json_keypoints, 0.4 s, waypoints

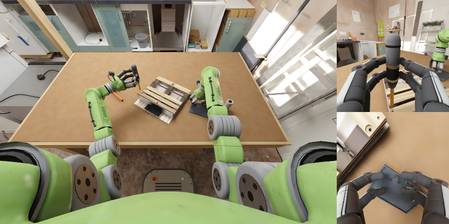R 595 -207 784, 1 5 -100, 27 -96 -5, 30, tips 18 -23 131, 18 23 131, -18 23 131, -18 -23 131. L 669 202 967, 64 -76 0, -76 -64 -1, 23, tips 18 19 145, 18 -20 146, -18 -19 146, -18 19 145. Base. Head 0 58. Camera 104 1 1451, 53 0 -85, 0 -100 0
{"right": {"points": [594.1, -213.6, 904.1, 588.5, -183.0, 785.5, 602.2, -231.4, 783.0], "thumb": [18.4, -23.2, 130.6], "index": [18.4, 23.2, 130.7], "middle": [-18.4, 23.2, 130.7], "ring": [-18.4, -23.2, 130.7]}, "left": {"points": [591.8, 293.7, 967.0, 652.7, 188.1, 966.4, 685.4, 215.7, 966.9], "thumb": [18.0, 19.3, 144.9], "index": [18.4, -19.5, 145.8], "middle": [-18.4, -19.5, 145.9], "ring": [-18.4, 19.4, 145.4]}, "base": [0.0, 0.0, 0.000], "head": [0.000, 1.011]}

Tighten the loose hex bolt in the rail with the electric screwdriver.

{"right": {"points": [593.8, -213.4, 904.4, 590.4, -182.9, 785.6, 600.9, -232.6, 783.5], "thumb": [18.4, -23.8, 131.1], "index": [18.4, 23.5, 130.8], "middle": [-18.4, 23.4, 130.9], "ring": [-18.4, -23.4, 130.8]}, "left": {"points": [591.7, 293.5, 968.0, 658.2, 192.7, 967.5, 679.7, 210.8, 967.9], "thumb": [18.0, -9.8, 129.9], "index": [18.4, 23.5, 118.9], "middle": [-18.4, 23.5, 119.0], "ring": [-18.4, -23.6, 119.3]}}
